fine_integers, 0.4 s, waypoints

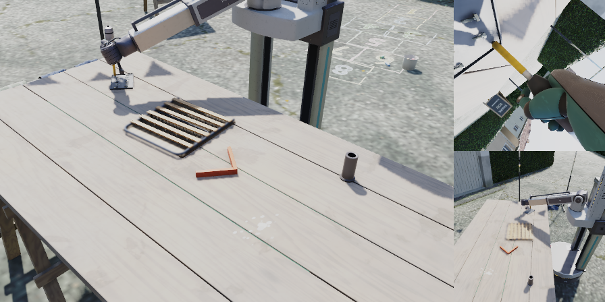R 511 -439 112, -93 -35 -12, 36 -90 -23, 0, tips 36 65 102, 19 31 75, 6 29 75, -9 25 73, -21 29 74. Base. Camera 1573 1208 853, -61 -56 -56, -68 73 1
51109,-43896,11240,21896,6658,-20326,0,3633,6531,10176,1907,3092,7544,554,2855,7463,-864,2456,7327,-2132,2890,7371,0,0,0

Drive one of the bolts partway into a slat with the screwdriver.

50703,-43699,12084,22442,6535,-19880,0,3409,7096,9846,1916,3180,5752,638,3054,5862,-903,2663,5429,-1829,2793,4674,0,0,0
